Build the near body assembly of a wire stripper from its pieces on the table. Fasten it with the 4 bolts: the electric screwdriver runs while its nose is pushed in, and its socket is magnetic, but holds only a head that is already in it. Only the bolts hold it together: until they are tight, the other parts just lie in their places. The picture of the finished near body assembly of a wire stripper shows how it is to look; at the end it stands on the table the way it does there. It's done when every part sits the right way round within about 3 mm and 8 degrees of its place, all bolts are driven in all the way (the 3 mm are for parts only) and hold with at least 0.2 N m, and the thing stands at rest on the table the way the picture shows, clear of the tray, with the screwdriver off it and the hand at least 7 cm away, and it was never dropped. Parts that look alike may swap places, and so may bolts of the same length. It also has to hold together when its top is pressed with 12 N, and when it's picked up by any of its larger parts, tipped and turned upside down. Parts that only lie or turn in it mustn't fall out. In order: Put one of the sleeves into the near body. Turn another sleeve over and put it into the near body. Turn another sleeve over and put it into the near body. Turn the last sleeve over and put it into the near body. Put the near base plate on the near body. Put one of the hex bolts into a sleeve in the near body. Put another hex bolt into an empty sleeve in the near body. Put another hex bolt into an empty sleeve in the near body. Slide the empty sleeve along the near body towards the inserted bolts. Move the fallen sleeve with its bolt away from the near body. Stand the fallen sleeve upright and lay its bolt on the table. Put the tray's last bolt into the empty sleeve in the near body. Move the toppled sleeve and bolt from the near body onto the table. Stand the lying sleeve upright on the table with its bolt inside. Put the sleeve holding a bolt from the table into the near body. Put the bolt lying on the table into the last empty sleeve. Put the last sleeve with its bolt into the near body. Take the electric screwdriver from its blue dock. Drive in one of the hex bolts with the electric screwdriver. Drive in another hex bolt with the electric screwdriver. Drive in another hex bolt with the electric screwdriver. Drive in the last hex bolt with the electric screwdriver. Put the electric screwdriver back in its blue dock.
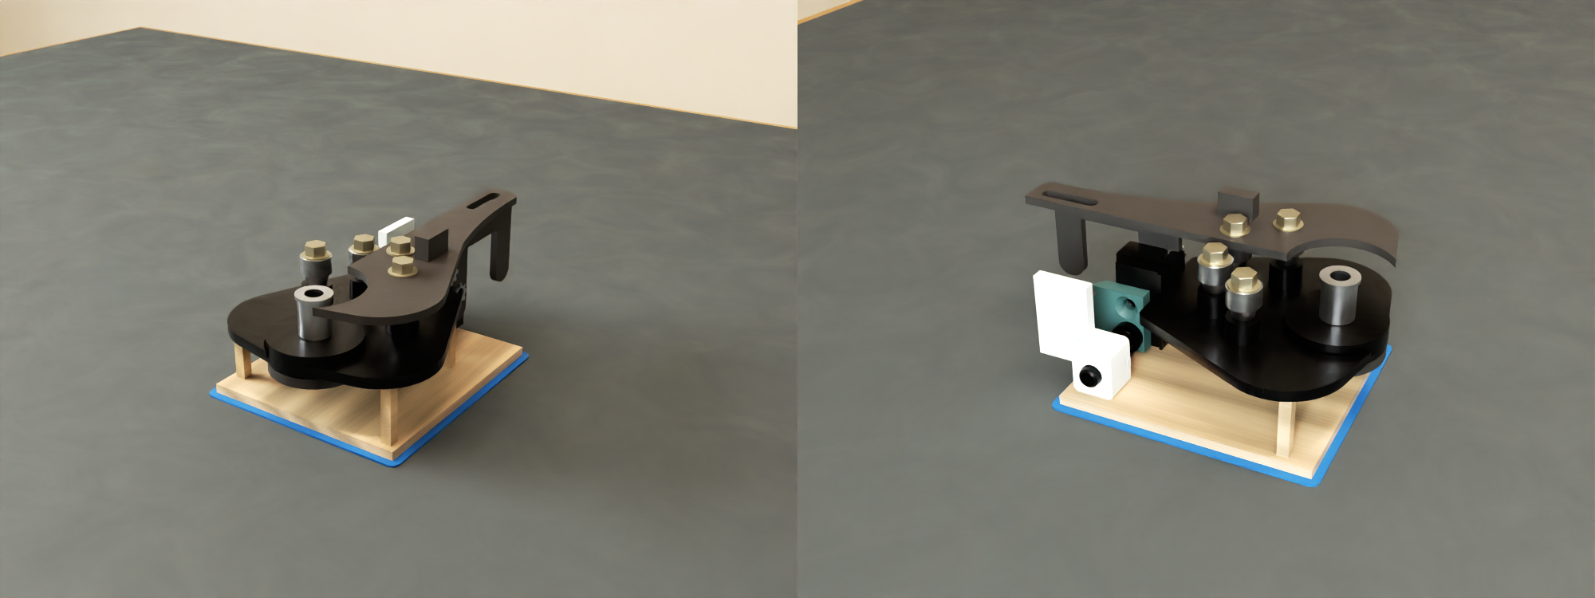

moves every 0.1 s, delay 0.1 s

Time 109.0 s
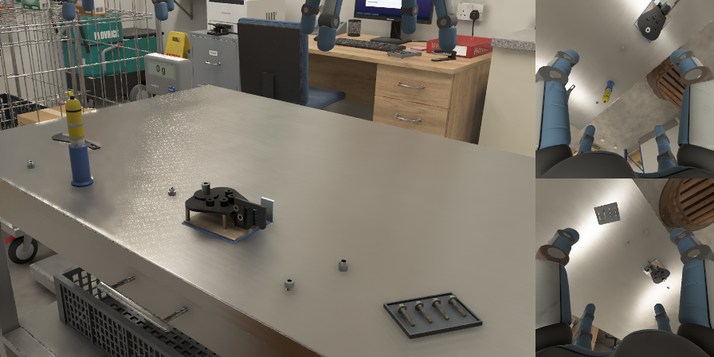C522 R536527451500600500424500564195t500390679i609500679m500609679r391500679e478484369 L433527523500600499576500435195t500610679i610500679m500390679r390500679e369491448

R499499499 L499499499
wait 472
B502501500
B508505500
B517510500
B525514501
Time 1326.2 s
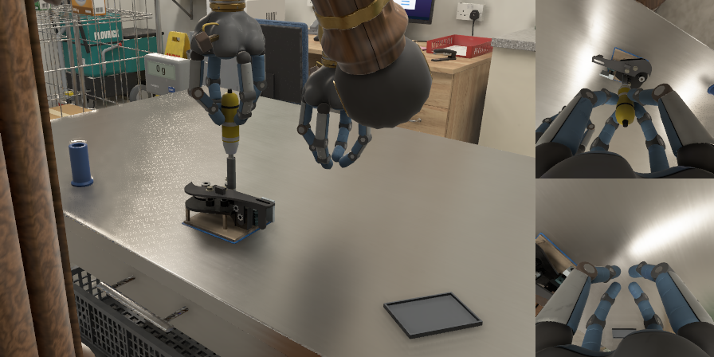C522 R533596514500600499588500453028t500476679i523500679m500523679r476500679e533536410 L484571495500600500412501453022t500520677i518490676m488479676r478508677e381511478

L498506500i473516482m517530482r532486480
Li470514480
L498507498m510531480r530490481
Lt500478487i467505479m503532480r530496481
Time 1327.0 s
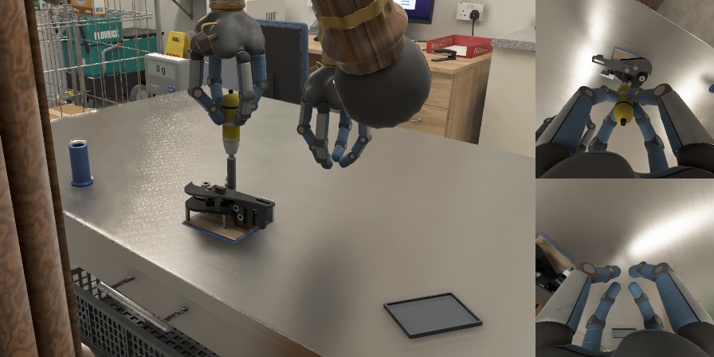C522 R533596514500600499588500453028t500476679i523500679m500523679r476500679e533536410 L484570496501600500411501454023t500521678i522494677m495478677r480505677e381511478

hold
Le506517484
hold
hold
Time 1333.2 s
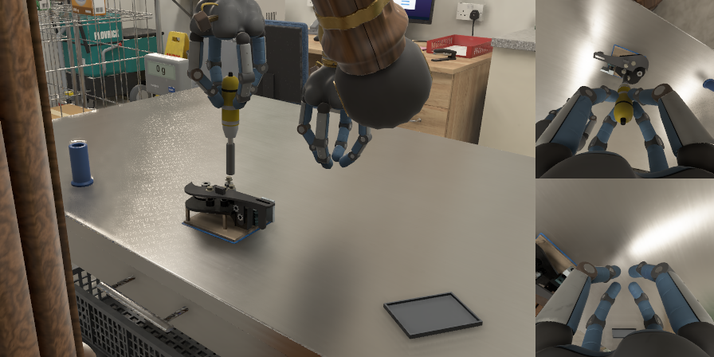C522 R533596514500600499588500453028t500476679i523500679m500523679r476500679e533536410 L484561500500600501411501454023t500521678i522494677m495478678r480505677e383511478

L498496509
hold
hold
hold
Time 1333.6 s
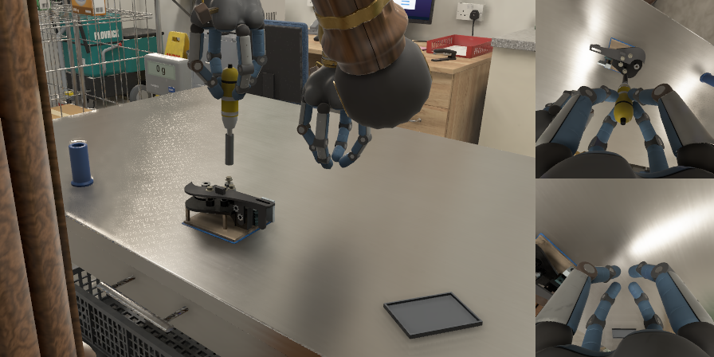C522 R533596514500600499588500453028t500476679i523500679m500523679r476500679e533536410 L483560503499600502411500454023t500521678i522494677m495478678r480505677e384510478

hold
hold
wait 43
L498499499
L497503498499503498500
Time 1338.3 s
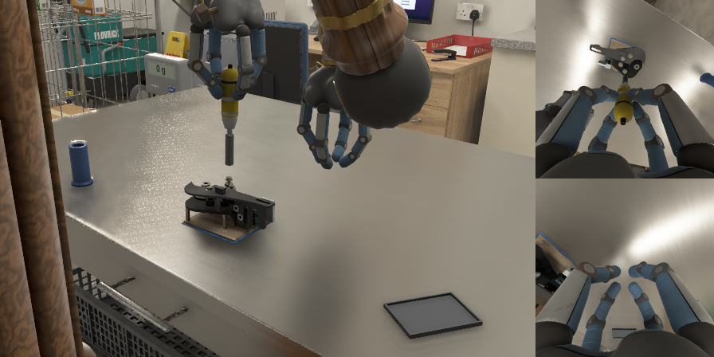C522 R533596514500600499588500453028t500476679i523500679m500523679r476500679e533536410 L483561503499600502411500454023t500521678i522494677m495478678r480505677e383510478

L494509497498508497500
L494511497498507498500i467506479
L495508498499503499500e495501500
L498504498
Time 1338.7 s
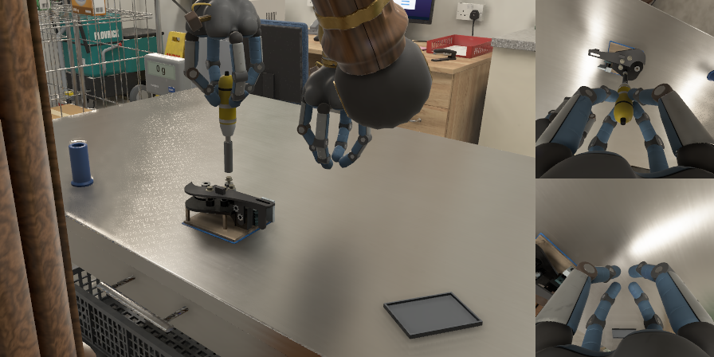C522 R533596514500600499588500453028t500476679i523500679m500523679r476500679e533536410 L482565502502600499408502461023t500521678i522494677m495478678r480505677e380512477

hold
hold
hold
hold
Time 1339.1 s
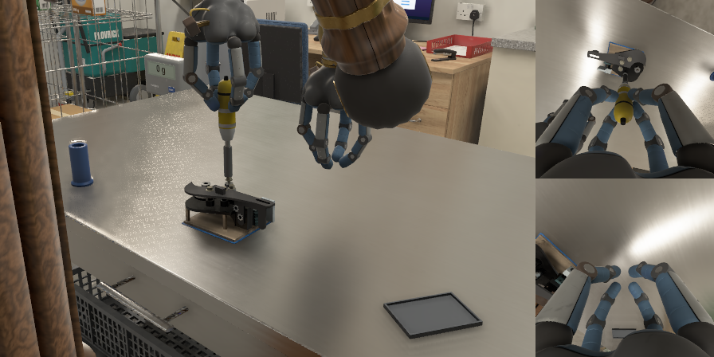C522 R533596514500600499588500453028t500476679i523500679m500523679r476500679e533536410 L482566502503600499408502461023t500521678i522494677m495478678r480505677e380512477

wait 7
L499499499
hold
L498500499
L498501499
L499501499
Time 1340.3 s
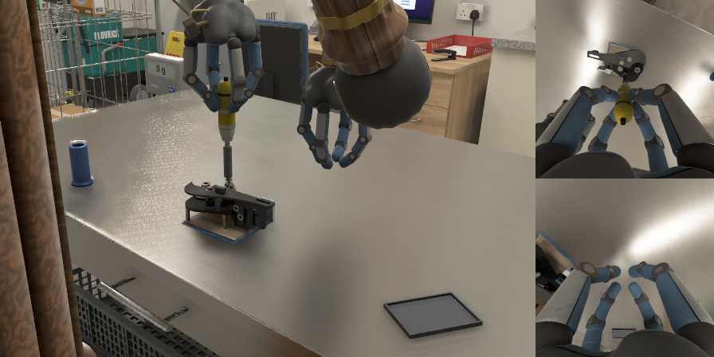C522 R533596514500600499588500453028t500476679i523500679m500523679r476500679e533536410 L482566502503600499408502461023t500521678i522494677m495478677r480505677e380513477

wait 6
Lr530495481
Li467507479
hold
hold
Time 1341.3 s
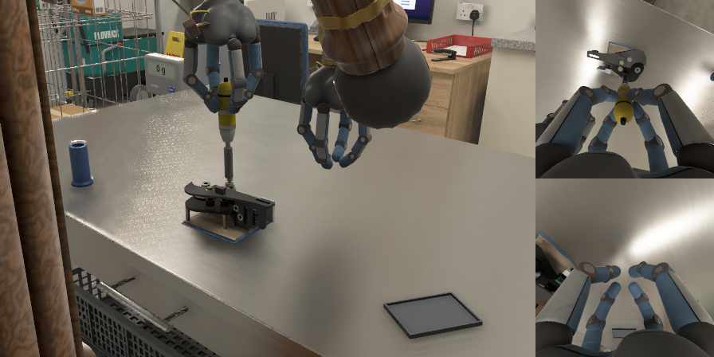C522 R533596514500600499588500453028t500476679i523500679m500523679r476500679e533536410 L482567502503600499408502461023t500521678i522494677m495478677r480505677e380513477

Lt500478486
L499497499m506530481
L499496499
L500496500r530494480
L500498500
